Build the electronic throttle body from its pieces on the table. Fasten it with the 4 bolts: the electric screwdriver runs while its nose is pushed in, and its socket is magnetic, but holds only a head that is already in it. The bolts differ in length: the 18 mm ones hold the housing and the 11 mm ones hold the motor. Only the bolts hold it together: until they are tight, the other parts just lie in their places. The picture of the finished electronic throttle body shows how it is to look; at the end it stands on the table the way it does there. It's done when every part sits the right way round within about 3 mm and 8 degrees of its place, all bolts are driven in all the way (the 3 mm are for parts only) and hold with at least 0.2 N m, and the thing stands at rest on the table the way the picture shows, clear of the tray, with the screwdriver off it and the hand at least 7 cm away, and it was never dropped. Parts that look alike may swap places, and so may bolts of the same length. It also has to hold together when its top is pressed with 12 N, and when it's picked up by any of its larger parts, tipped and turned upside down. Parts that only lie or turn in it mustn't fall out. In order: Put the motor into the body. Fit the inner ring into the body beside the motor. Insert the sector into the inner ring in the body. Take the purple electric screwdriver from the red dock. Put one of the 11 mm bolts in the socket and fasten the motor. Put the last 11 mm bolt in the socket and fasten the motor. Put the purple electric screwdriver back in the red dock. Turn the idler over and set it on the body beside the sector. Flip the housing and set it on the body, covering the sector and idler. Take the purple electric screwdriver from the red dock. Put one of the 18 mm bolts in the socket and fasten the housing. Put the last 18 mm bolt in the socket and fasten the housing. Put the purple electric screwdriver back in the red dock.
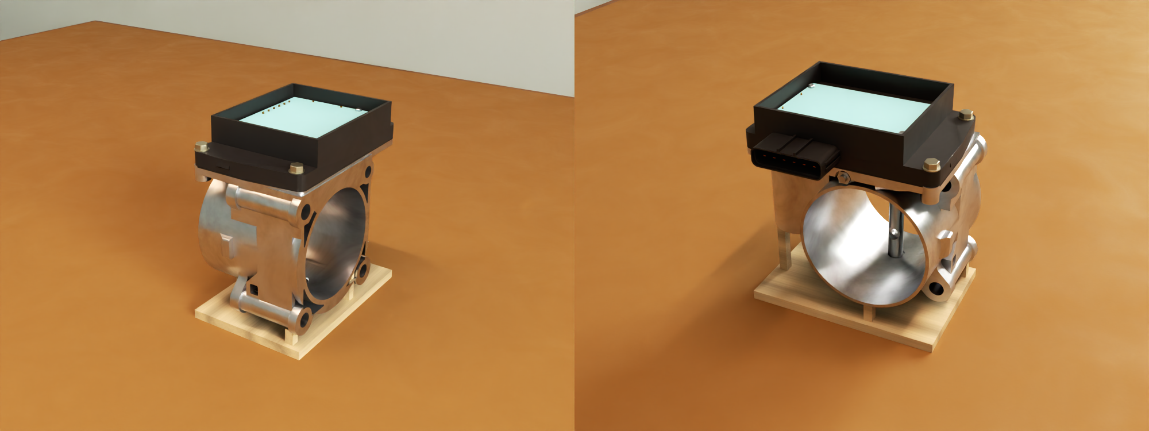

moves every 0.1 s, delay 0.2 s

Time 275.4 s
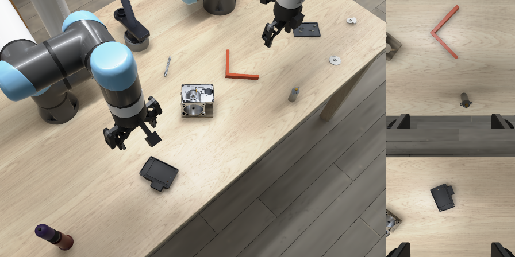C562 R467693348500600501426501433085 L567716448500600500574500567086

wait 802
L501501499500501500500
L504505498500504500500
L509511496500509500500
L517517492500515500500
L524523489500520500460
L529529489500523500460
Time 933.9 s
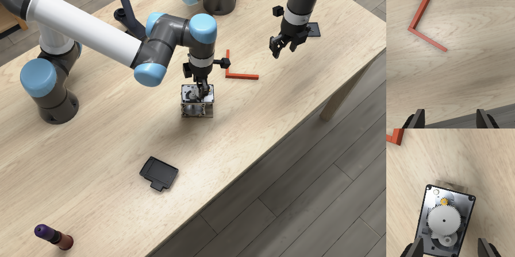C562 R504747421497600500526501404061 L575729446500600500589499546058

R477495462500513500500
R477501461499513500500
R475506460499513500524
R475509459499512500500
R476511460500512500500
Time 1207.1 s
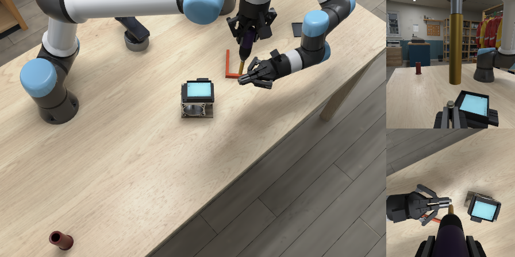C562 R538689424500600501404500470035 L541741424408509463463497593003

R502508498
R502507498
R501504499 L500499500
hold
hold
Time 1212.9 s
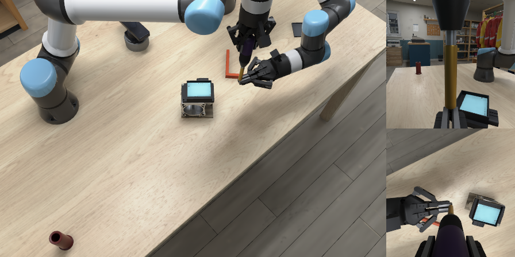C562 R539696423500600501404500470035 L541741424408509463463497593003

hold
hold
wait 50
L500500500500500500514
L500500500500500500511
hold
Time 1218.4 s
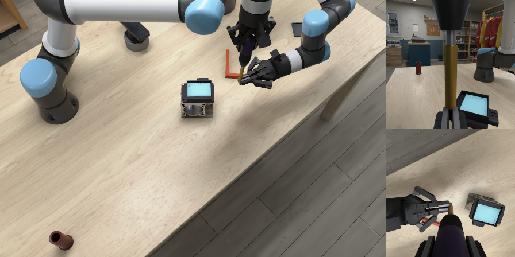C562 R539696423500600501404500470035 L541741424408509463463497593003

hold
R499497500 L501500501
R499494499 L504501502
R496491499 L507501503
R489489498 L508499504501498498500
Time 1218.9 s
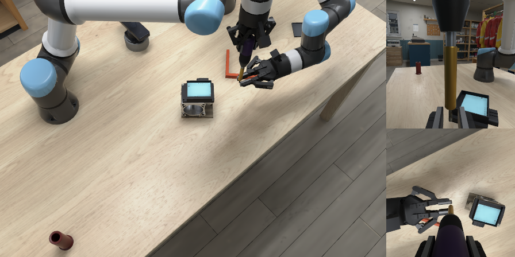C562 R539696423500600501404500470035 L541741425408509463463497593017

R480488497 L503498505503496495500
R470488495 L493497505504493493500
R464492495499500500500 L481498504504490491490
R460497496 L470500505504488491500
R459503496 L465503508502487493500
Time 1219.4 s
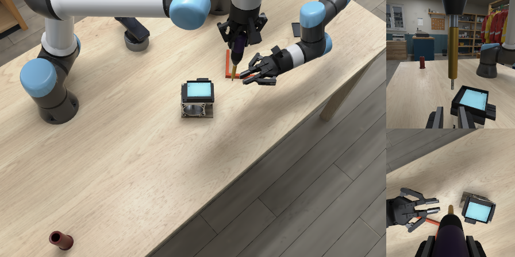C562 R530691421500600501404501470035 L542740427411516458457496590017

R459510496 L464509513500488496500
R461515496499500500500 L465514516499489498500
R462519495 L467516515498492499500
R465521496 L471514511498494500500
R470523497499500501500 L479513505
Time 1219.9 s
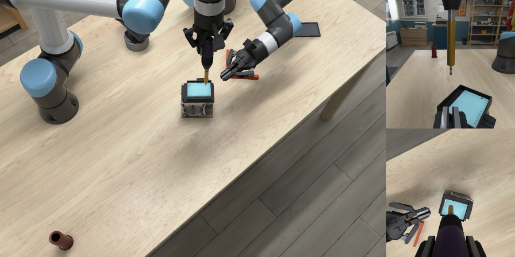C562 R508695418501600500404501470035 L524744431423526442440499580004

R476524498 L485511501499498502500
R483521499499500500500 L492508498
R490516500 L496505498499500501500
R495510500 L498503499
R498505500
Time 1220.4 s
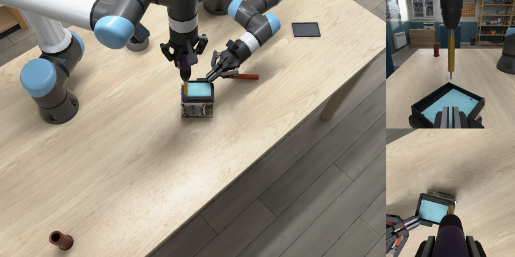C562 R493708417501600498404500470035 L514750434427525437435500576004

hold
hold
hold
hold
hold
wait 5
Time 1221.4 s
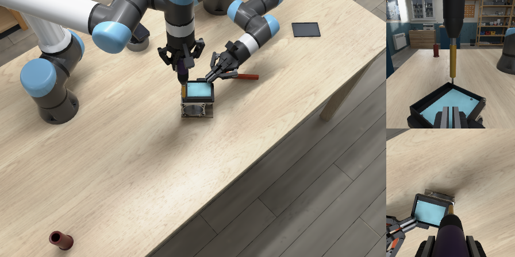C562 R492712417501600498404500470035 L514751433426524437435500576004

hold
hold
hold
hold
hold
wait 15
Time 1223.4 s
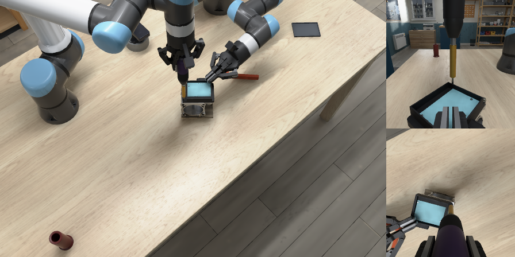C562 R492712417501600498404500470035 L514751433426524437435500576004

hold
hold
hold
hold
hold
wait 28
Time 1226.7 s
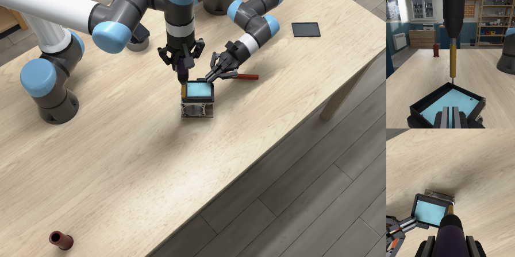C562 R492712417501600498404500470035 L514751433426524437435500576004

hold
hold
hold
hold
hold
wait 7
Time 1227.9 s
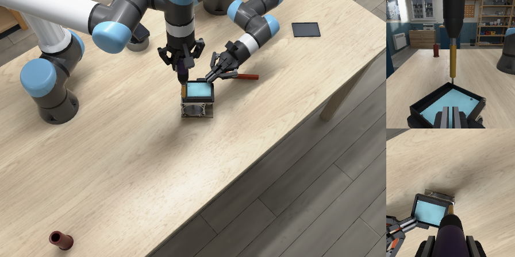C562 R492712417501600498404500470035 L514751433426524437435500576004

hold
hold
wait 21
R499500500
R499501501
R499501502
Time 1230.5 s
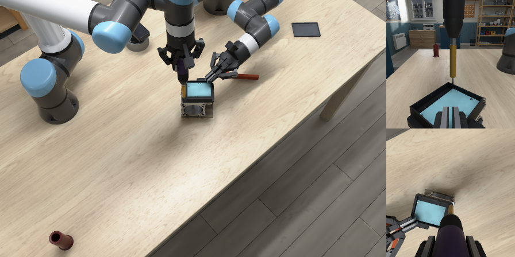C562 R492712417501600498404500470035 L514751433426524437435500576004

R499502501
R500503501
R500503501
R500503501
R499503500
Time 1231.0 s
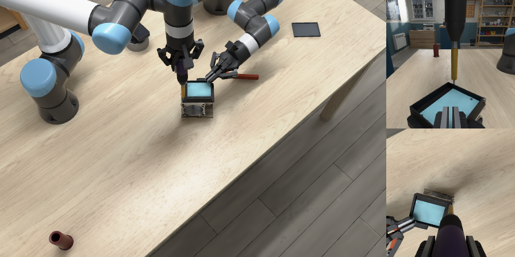C562 R491713417501600498404500470035 L514751433426524437435500576004

R499503500
R500503500
R500503500
R500503501
hold
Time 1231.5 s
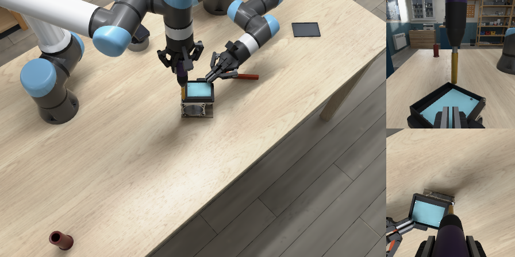C562 R491715417501600498404501470035 L514751433426524437435500576004

hold
R499499500
R499500500501500501500
hold
hold
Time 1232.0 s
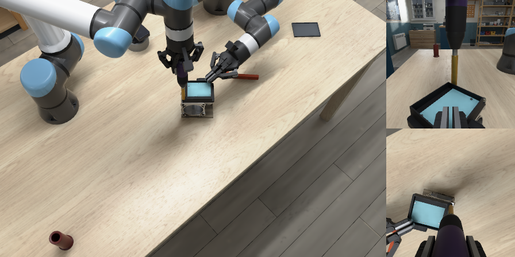C562 R491716417501600498404501470035 L514751433426524437435500576004

hold
hold
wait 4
L500502500
L499503500
L499504500
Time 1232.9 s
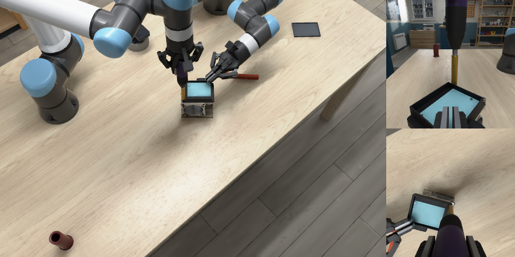C562 R491717417501600498404501470035 L514751433426524437435500576004

L500504500
L501504500
R500499500500500500500 L500499500
L500499500
hold
